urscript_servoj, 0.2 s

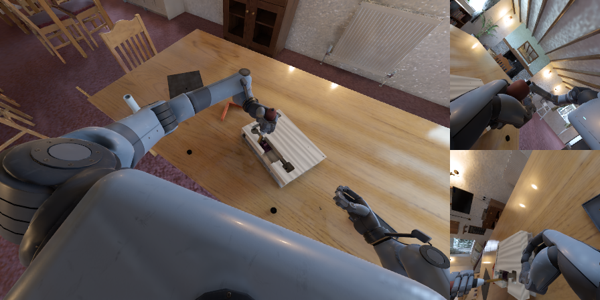R joints -49 49 11 124 125 -31 31, 359 -287 120, 35 94 1, 77 -29 -57, 0, tips 18 39 107, 24 50 109, 6 43 72, -13 41 64. L joints 46 28 -44 65 142 -98 -2, 433 -3 220, -98 -20 3, -20 98 -1, 0, tips 38 -59 105, 24 -37 70, 6 -36 69, -13 -33 63. Torso joints 673. Base. Head 21 62. Camera 110 22 648, 44 17 -88, 36 -93 0
servoj([-0.8471, 0.8480, 0.1971, 2.1729, 2.1788, -0.5450, 0.5447]) # right
rq_move(255) # right
set_thumb([0.018, 0.039, 0.107]) # right
set_index([0.024, 0.050, 0.109]) # right
set_middle([0.006, 0.043, 0.072]) # right
set_ring([-0.013, 0.041, 0.064]) # right
servoj([0.8086, 0.4835, -0.7658, 1.1430, 2.4791, -1.7077, -0.0413]) # left
rq_move(255) # left
set_thumb([0.038, -0.059, 0.105]) # left
set_index([0.024, -0.037, 0.070]) # left
set_middle([0.006, -0.036, 0.069]) # left
set_ring([-0.013, -0.033, 0.063]) # left
set_torso([0.673])
set_base([0.000, 0.000, 0.0000])
set_head([0.3657, 1.0858])

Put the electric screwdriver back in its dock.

servoj([-0.8482, 0.8469, 0.1974, 2.1738, 2.1789, -0.5450, 0.5433]) # right
set_thumb([0.018, 0.040, 0.107]) # right
set_index([0.024, 0.050, 0.108]) # right
servoj([0.8069, 0.4885, -0.7673, 1.1497, 2.4740, -1.7034, -0.0405]) # left
set_thumb([0.037, -0.062, 0.103]) # left
set_index([0.021, -0.045, 0.057]) # left
set_middle([0.010, -0.047, 0.059]) # left
set_ring([-0.010, -0.044, 0.053]) # left
set_base([0.000, 0.000, 0.0001])
